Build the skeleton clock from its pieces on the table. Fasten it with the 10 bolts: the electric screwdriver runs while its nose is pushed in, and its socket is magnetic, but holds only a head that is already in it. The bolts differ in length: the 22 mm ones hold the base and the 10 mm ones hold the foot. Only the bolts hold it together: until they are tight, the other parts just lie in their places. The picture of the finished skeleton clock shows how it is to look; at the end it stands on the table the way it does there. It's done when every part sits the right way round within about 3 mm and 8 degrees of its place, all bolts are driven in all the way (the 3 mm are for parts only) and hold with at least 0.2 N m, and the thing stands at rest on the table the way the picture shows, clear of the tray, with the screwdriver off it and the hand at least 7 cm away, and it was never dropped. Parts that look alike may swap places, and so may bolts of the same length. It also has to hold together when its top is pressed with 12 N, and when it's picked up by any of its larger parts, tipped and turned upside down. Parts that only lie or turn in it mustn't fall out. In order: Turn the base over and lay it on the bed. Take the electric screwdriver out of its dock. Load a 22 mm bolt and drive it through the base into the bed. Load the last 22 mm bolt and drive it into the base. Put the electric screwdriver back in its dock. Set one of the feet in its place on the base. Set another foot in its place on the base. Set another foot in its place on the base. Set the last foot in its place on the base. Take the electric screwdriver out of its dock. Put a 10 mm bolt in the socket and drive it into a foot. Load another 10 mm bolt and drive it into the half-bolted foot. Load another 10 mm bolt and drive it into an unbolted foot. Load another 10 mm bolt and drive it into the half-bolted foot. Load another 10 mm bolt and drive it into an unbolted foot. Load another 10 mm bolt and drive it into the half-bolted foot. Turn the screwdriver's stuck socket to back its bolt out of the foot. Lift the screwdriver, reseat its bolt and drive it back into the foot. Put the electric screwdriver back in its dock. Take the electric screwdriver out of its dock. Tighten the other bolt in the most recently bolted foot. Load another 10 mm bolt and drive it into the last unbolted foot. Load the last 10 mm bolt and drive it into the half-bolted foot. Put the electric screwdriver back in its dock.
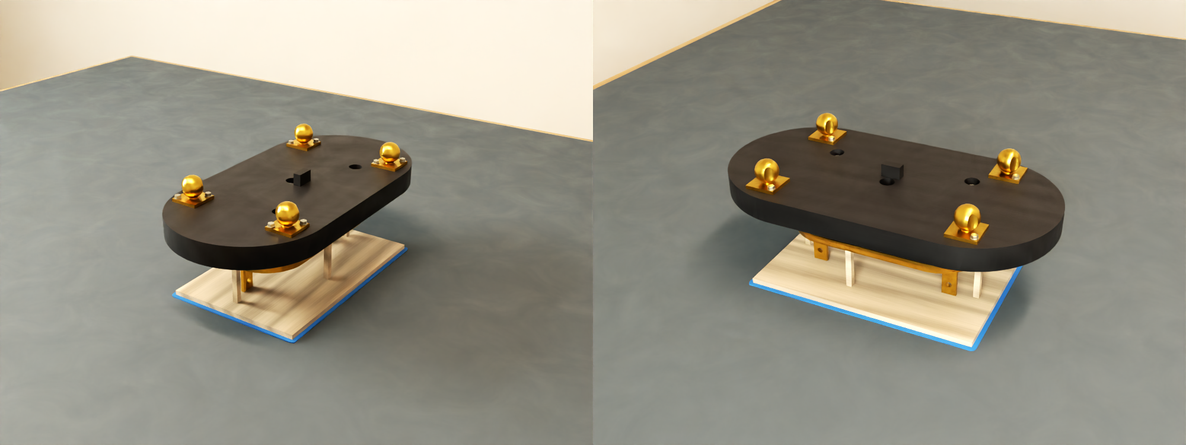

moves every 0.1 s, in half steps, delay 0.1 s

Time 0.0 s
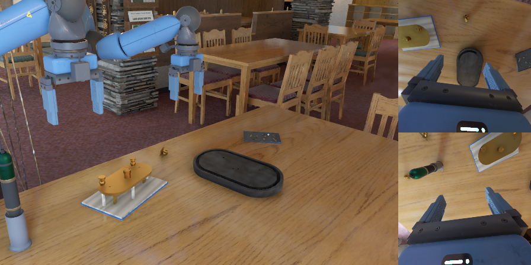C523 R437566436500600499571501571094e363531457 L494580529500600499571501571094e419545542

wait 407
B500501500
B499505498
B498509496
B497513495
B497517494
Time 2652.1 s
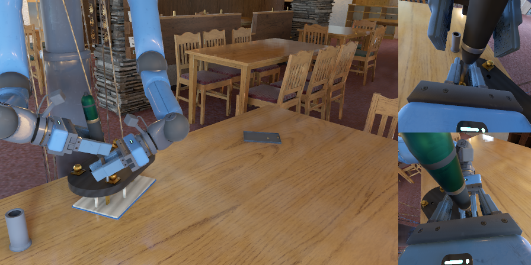C523 R447588452581539543545503411061e372570502 L439607449416540464460498592023e465560543

hold
hold
hold
hold
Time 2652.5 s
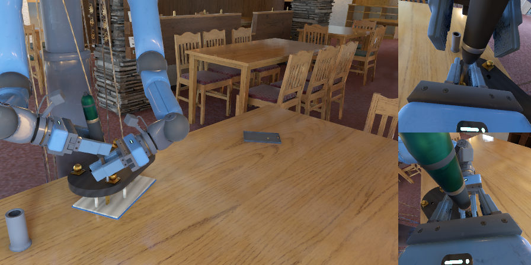C523 R447588452581539543545503411061e372570502 L439607449416540464460498592023e465560543

hold
hold
hold
hold
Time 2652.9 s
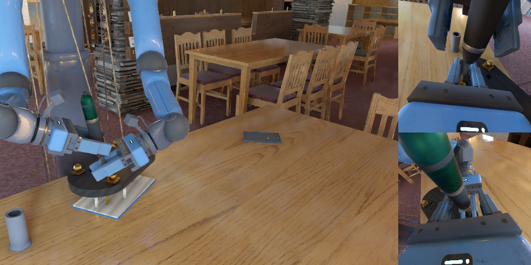C523 R447588452581539543545503411061e372570502 L439607449416540464460498592023e465560543

hold
hold
hold
hold
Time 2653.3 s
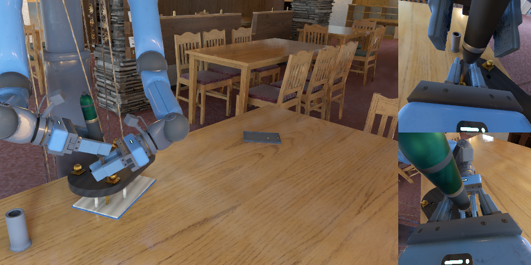C523 R447588452581539543545503411061e372570502 L439607449416540464460498592023e465560543

L500498500500500500503
hold
L500498500500500500477
hold
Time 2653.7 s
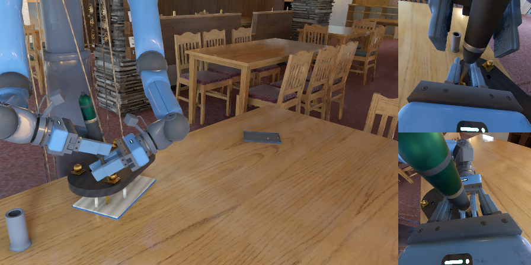C523 R447588452581539543545503411061e372570502 L439607449416540464460498592026e465560543

hold
hold
hold
hold
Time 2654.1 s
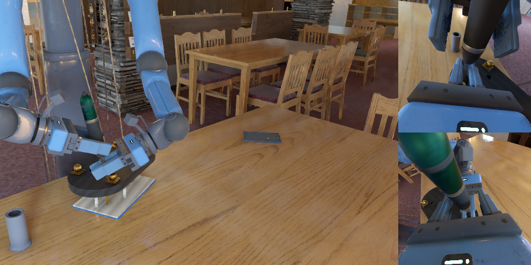C523 R447588452581539543545503411061e372570502 L439607449416540464460498592014e465560543

hold
hold
L500500498504496501500
L502500498504488501500
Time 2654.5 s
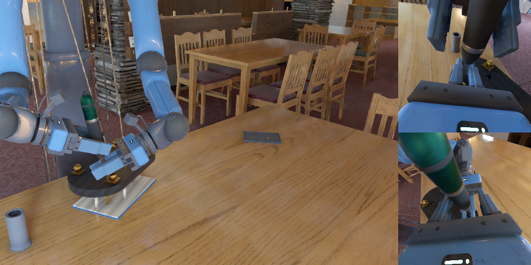C523 R447588452581539543545503411061e372570502 L439607449416540464460499592014e465560543

L501500496502482502500
L503500495502480502500
L503500495504480501500
L501500496504480501500
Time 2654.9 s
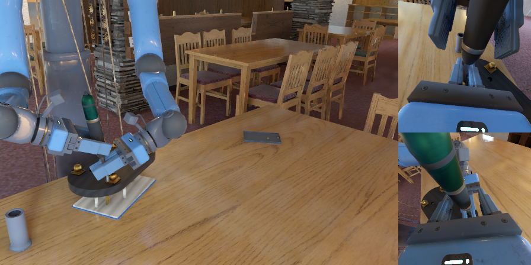C523 R447588452581539543545503411061e372570502 L439607448420540455450500587014e463564549

L503500495505480503500
L503500495505480503500
L505500495504480501500
L505502495504480501500
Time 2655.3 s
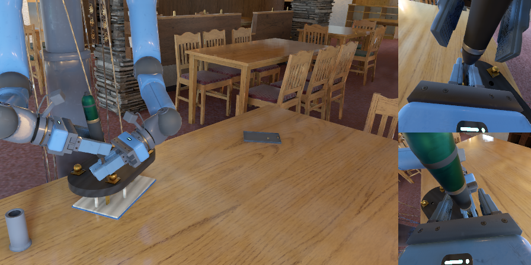C523 R447588452581539543545503411061e372570502 L440607447428540444438500579014e461567555

L505502495505480503500
L505502495505480503500
L505502495503480504500
L505500495503480504500
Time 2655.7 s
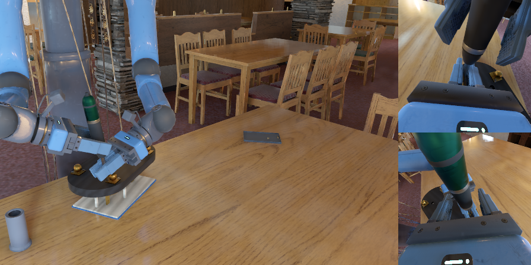C523 R447588452581539543545503411061e372570502 L441607446437540434428500569014e458569561

L503502495505480503500
L505502495505480503500
L505502495505480503500
L505500495503480504500
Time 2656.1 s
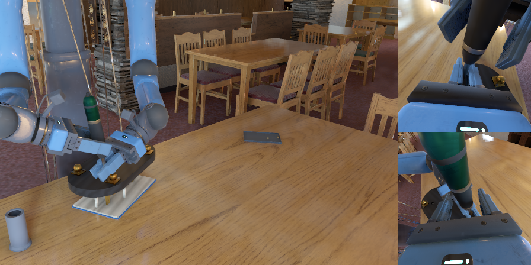C523 R447588452581539543545503411061e372570502 L442607446447540425418500558015e456571566

L505500495503480504500
L507500495503480504500
L508500497503484504500
L504500497
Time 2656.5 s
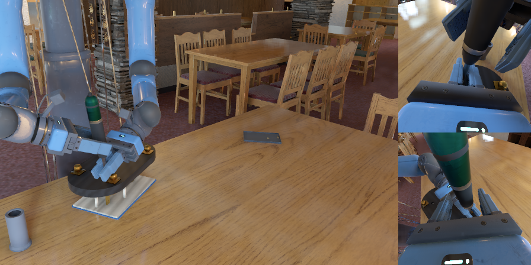C523 R447588452581539543545503411061e372570502 L443607445459540418411500545015e454572571

hold
hold
hold
hold
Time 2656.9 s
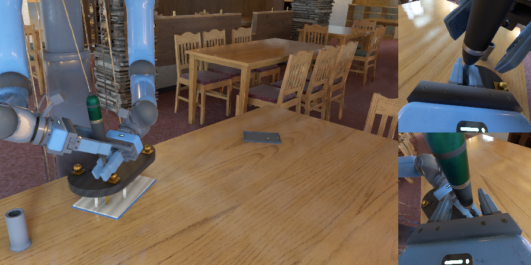C523 R447588452581539543545503411061e372570502 L443607445462541417409500542014e453572572

hold
L499500494501500506514
L499500494501500504509
R500500500
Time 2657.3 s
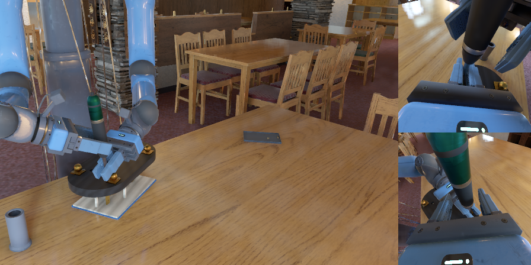C523 R447588452581539543546503411061e372570502 L443607446462541417409500542014e454572572

hold
L500500498503502504500
R500500500 L496500503502514502500
L494498503500526500500
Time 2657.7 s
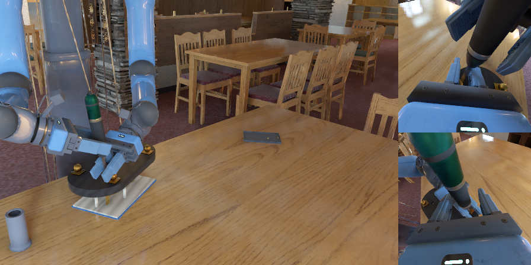C523 R447588452581539543545503411061e372570502 L443607445461541418409498542024e454572571

L493498505498532500500
L493498505498532502500
L493500505500532502500
L493500507500534500500
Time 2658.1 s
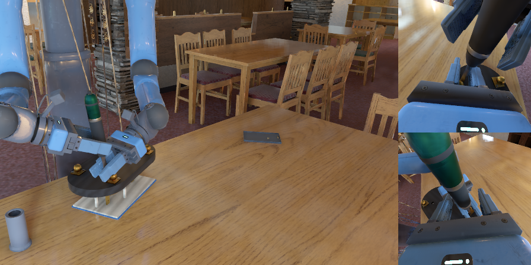C523 R447588452581539543545503411061e372570502 L442607446444540427420498560023e457571565

L493500507500534500500
L493500509500532500500
L491500509502532498500
L491500509502532498500
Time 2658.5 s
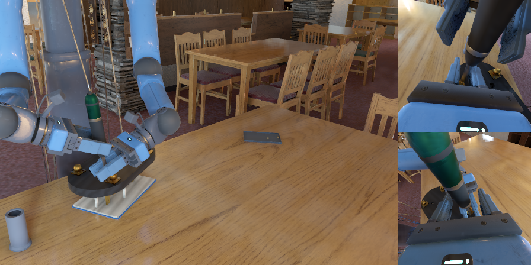C523 R447588452581539543545503411061e372570502 L440607447428539443438498578023e461567555

L493500509502532500500
L495502509502530500500
L499500506500518500500
L500500502500506500500
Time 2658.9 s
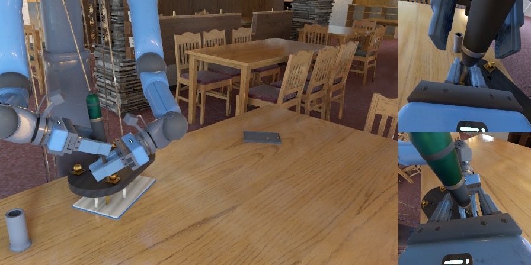C523 R447588452581539543545503411061e372570502 L439607449417540462458498591023e465561544

hold
hold
hold
R500500500
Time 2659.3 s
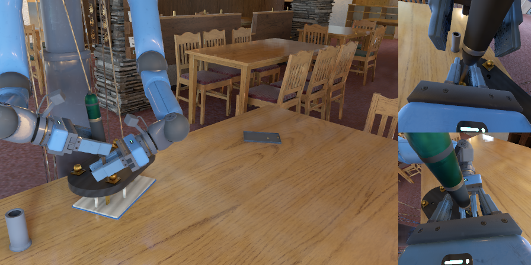C523 R447588452581539543545503411061e372570502 L439607449416540464460498592023e465560543

hold
hold
hold
hold
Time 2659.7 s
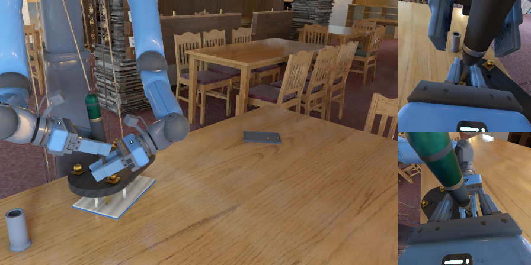C523 R447589452581539543545503411061e372570502 L439607449416540464460498592023e465560543

hold
hold
hold
hold
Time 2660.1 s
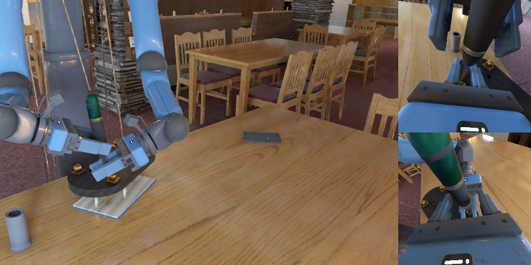C523 R447588452581539543545503411061e372570502 L439607449416540464460498592023e465560543

hold
hold
hold
hold
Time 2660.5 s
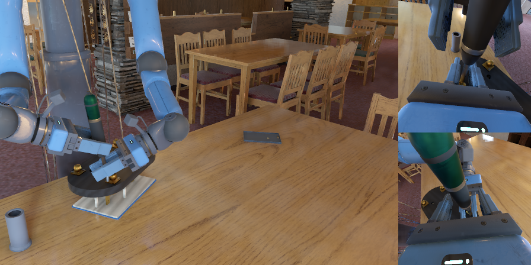C523 R447588452581539543545503411061e372570502 L439607449416540464460498592023e465560543

hold
hold
hold
hold
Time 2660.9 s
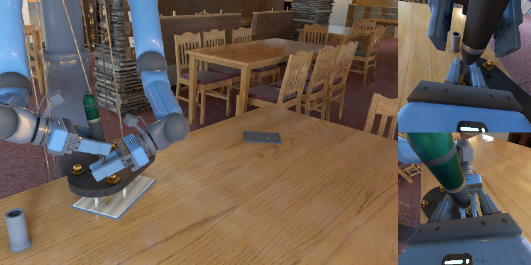C523 R447589452581539543545503411061e372570502 L439607449416540464460498592023e465560543

hold
hold
hold
hold
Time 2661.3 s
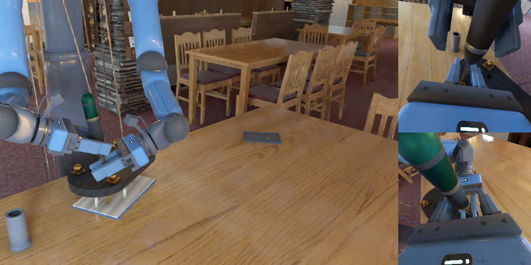C523 R447588452581539543545503411061e372570502 L439607449416540464460498592023e465560543

hold
hold
hold
hold
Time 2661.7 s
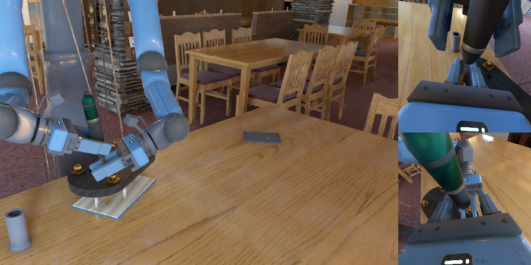C523 R447588452581539543545503411061e372570502 L439607449416540464460498592023e465560543

hold
hold
hold
L500498502500500500503
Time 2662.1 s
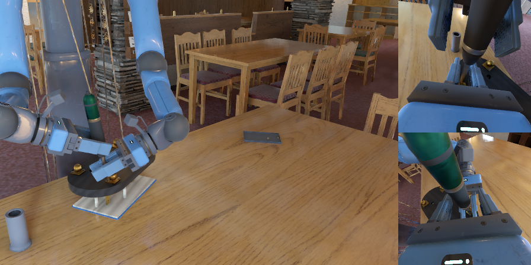C523 R447588452581539543545503411061e372570502 L439607449416540464460498592023e465560543

L500498502498500498500
hold
L498500500498500498500
L500500500498500500474
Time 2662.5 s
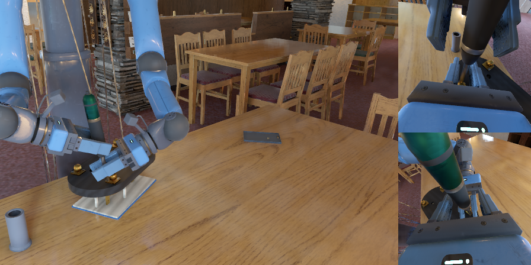C523 R447588452581539543545503411061e372570502 L439607449416541464460499592026e465560543

hold
hold
hold
hold
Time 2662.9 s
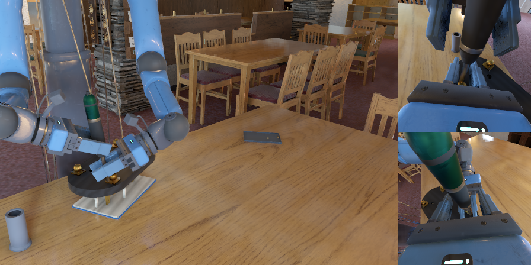C523 R447589452581539543545503411061e372570502 L439607449416540463460500592022e465560544

hold
hold
hold
L498498502502500500500
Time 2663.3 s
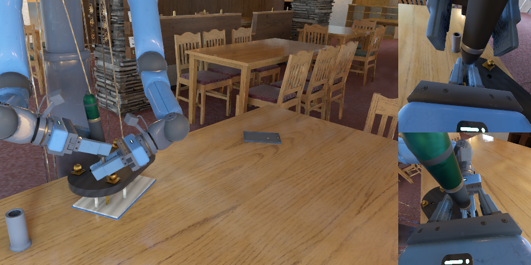C523 R447589452581539543545503411061e372570502 L439607449416540463460501592014e465561544

L500498500502494500500
L500498498500486500500
L501498496500480500500
L501498496500480500500
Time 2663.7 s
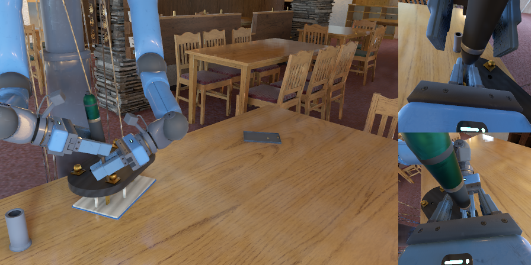C523 R447589452581539543545503411061e372570502 L439607449418541459456501590014e464562546

L501498496502480502500
L501498496502480502500
L501498496502480502500
L501498496502480502500
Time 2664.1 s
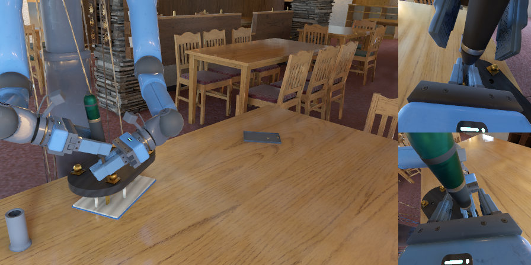C523 R447589452581539543546503411061e372570502 L440607448425541447443501582014e461566553

L504498497502480502500
L504498497500480502500
L504498497502480502500
L501498496502480502500
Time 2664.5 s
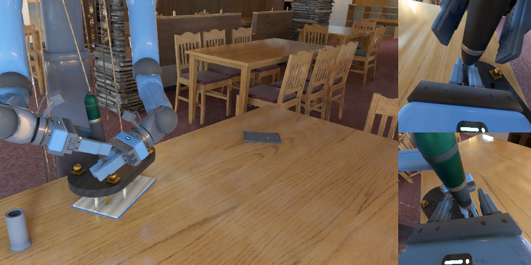C523 R447589452581539543545503411061e372570502 L440607447434540437432502573014e459569560

L501500496502480502500
L503500495502482502500
L504500497503482504500
L503500495503480504500
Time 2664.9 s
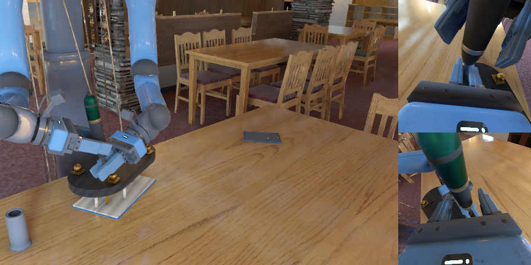C523 R447588452581539543546503411061e372570502 L441607446444541428422502562014e456571565

L503500495502480502500
L505500495501480504500
L506500497501480504500
L506502497503482504500
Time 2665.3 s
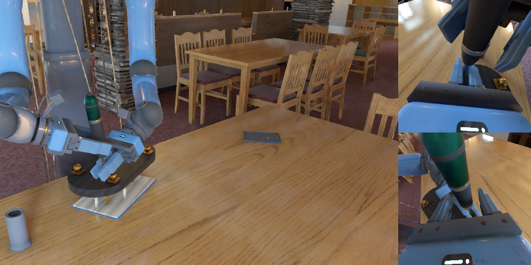C523 R447588452581539543545503411061e372570502 L442607445455541420413502550014e454572569

L504502497505488505500
hold
L502502500503498504500
hold
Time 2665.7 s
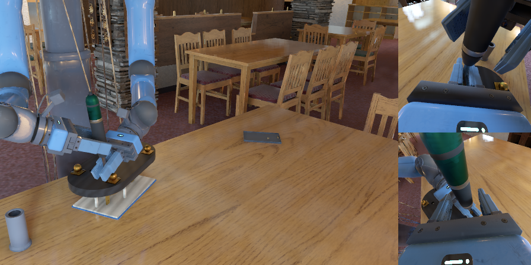C523 R447588452581539543545503411061e372570502 L443607445462540417410502543014e453572572

hold
hold
hold
L502502498503500506515
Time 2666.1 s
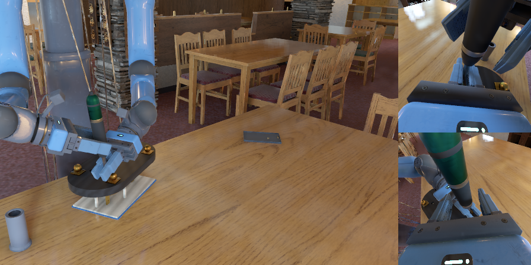C523 R447588452581539543545503411061e372570502 L443607445463541417409503542014e453572572

R500500500 L502502498503500506509
R500500500500500498500
hold
L500502500503504504500
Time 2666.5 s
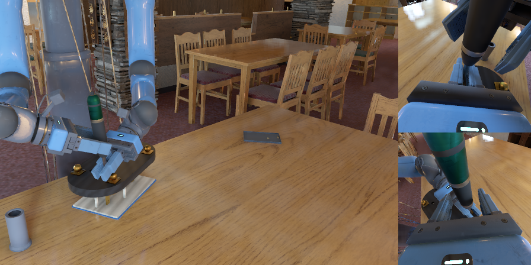C523 R447588452582539543546503411061e372570502 L443607445462540417409502542014e453572572

L496500501502518502500
R498500500 L492498503502528502500
L491498505500532502500
L491500507500532502500
